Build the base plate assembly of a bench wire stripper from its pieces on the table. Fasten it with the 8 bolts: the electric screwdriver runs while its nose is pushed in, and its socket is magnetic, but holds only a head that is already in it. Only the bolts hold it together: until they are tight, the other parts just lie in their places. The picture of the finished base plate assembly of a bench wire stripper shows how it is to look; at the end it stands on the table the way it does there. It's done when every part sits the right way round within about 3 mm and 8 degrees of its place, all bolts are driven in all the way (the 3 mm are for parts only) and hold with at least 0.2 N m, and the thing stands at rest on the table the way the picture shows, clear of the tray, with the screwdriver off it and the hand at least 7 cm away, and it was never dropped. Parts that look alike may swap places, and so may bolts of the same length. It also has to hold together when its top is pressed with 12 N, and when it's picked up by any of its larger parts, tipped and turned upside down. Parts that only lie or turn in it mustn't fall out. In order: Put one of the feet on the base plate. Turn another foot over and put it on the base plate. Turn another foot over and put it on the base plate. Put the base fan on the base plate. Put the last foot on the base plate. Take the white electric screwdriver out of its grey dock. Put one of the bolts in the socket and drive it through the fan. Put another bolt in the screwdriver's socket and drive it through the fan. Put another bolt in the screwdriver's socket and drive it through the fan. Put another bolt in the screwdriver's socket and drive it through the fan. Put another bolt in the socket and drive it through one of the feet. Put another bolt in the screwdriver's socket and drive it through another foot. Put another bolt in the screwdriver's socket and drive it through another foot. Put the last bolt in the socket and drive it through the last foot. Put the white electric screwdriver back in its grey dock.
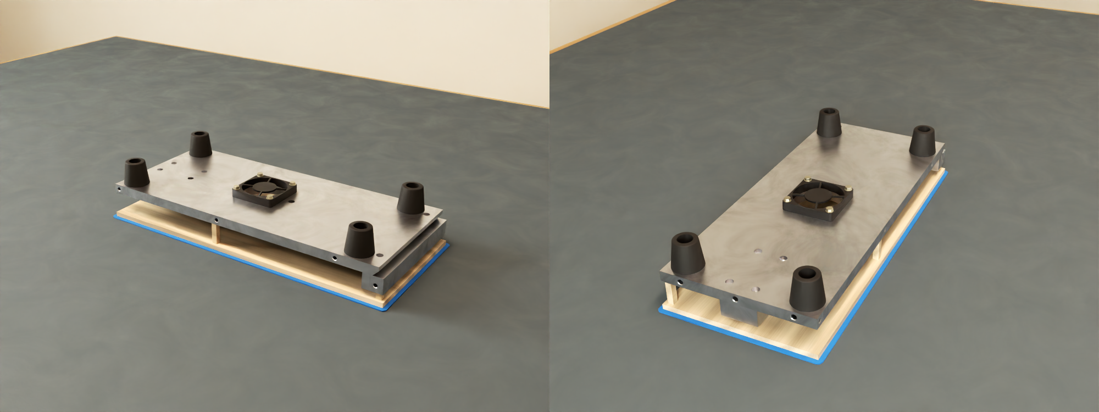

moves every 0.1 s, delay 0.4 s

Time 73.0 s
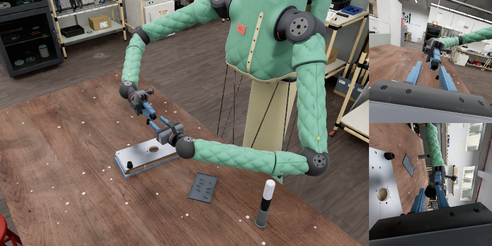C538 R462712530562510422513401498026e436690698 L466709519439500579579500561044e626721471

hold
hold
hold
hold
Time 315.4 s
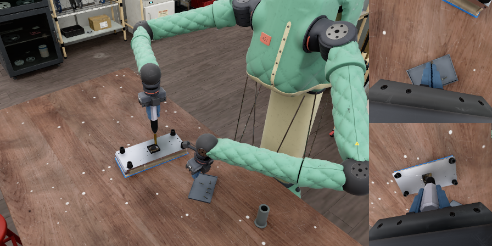C538 R463713530500600501589499546029e445663655 L507751478476595520577505564002e635684418

L483472517527497525500
L487475513524497522500
R501502501 L491481509518497517500e507549536
L494487507513498512500
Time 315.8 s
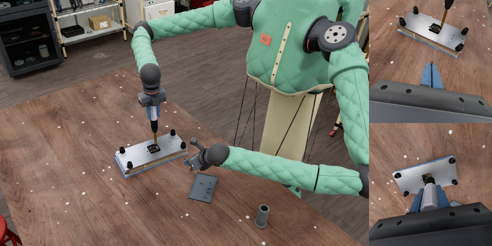C538 R463713530500600501589500546029e446664655 L497739488441562552569506572002e650693421

L496492504507499506500
R501503501
L500497500500500501500
hold
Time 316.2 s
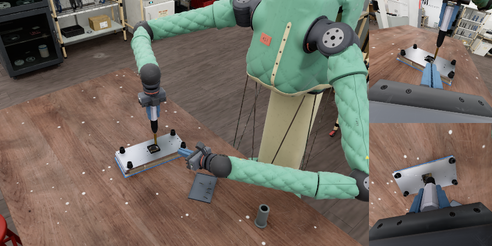C538 R463713530500600501589499546029e445664655 L491729494426521564565502576002e656712433

L501499501
hold
hold
hold
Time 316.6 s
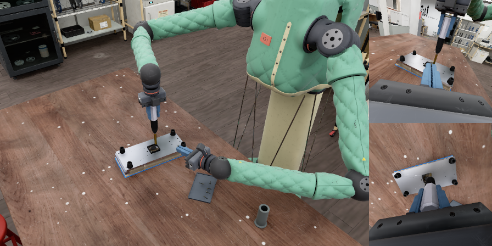C538 R463713530500600502589499546029e445664655 L490727494424513564565501576002e657717438

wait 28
R501501501
R502499501
R502497501499501500500
R502494501
R502488500
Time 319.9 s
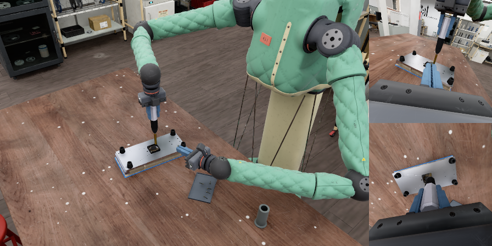C538 R463713530500600501589499546029e445664655 L490727495424513564565501576002e657717438

R503480498
R508470493
R513465487
R518462479
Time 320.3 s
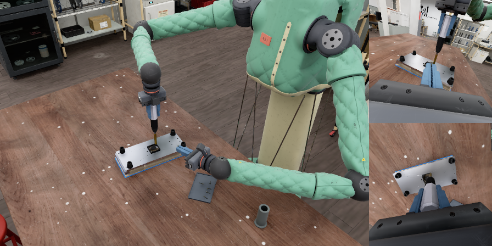C538 R463712530500600501589500545029e445663655 L490727494424513564565501576002e657717438

R522460473
R525460469
R525462468e495477455
R525465468e495467456
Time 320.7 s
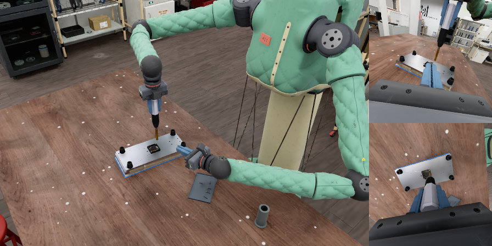C538 R466702527500600501589500545029e444660651 L490727495424513564565501576002e657717438

R524469469
R523478471
R521487473e502487464
R518496478e502480472
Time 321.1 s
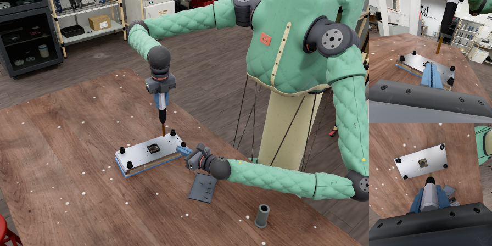C538 R475686514500600501589499545029e442653634 L490727494424513564565501576002e657717438

R516498481
R512499488e503496482
R508502494
R503498498
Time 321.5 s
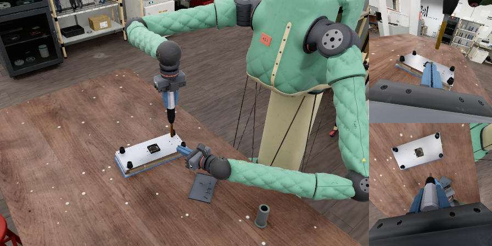C538 R485677501500600501589499545029e442644618 L490727494424513564565501576002e657717438

R501498500
hold
hold
hold
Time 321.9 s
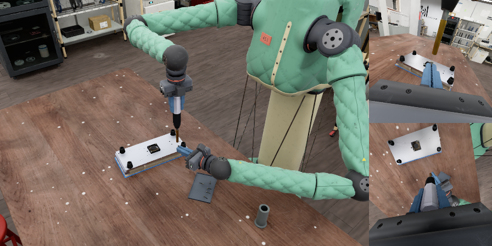C538 R490678495500600501589500545029e442640611 L490727494424513564565501576002e657717439

hold
hold
hold
hold
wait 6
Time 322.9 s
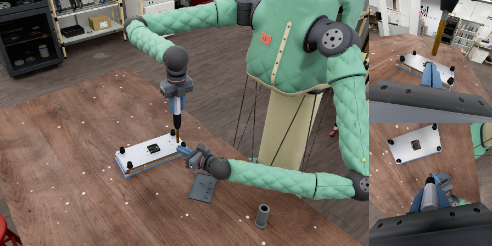C538 R490678494500600501589500545029e443640610 L490727494424513564565501576002e657717439

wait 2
R502499502
R502501502
R502504502
R502506501
R501505501
R501503501 L500498501
R500501501
R500499501500501500500
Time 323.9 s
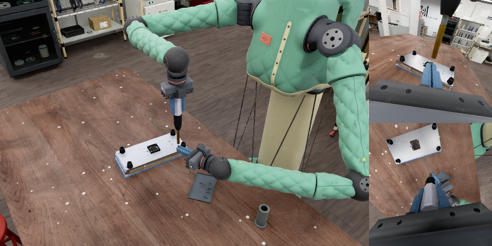C538 R491680494500600501589500545029e443641610 L490727494424513564565501576002e657717439

R500498501500510500500
R500498501500519500500
R501498501500524500500
R502499501500525500500
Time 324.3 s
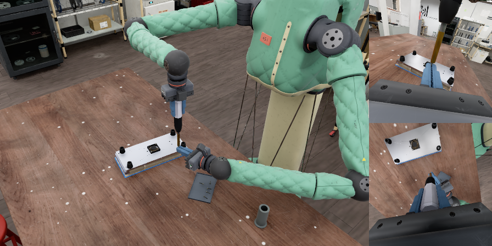C538 R491682494500600501589499545029e443642610 L490727494424513564565501576002e657717439

R503499503500525500500
R502498504500524500500
R500498505500525500500
R499499504500525500500
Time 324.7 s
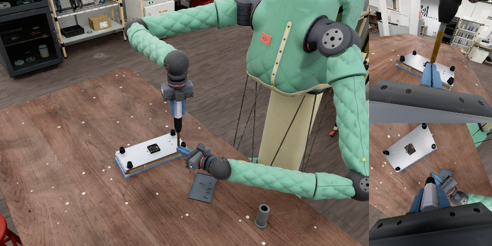C538 R491682494501600501598499518029e443643610 L490727494424513564565501576002e657717438

R499499501500524500500
R499499500500524501500
R500500499500525501500
R502500499500525500500
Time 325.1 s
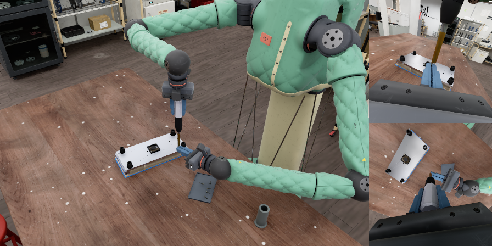C538 R491682495501600501598499481029e443644610 L490727494424513564565501576002e657717438

R502500501499524500500
R501500503499521500500e500502500
R500500504500507500500
R500499503500493500500
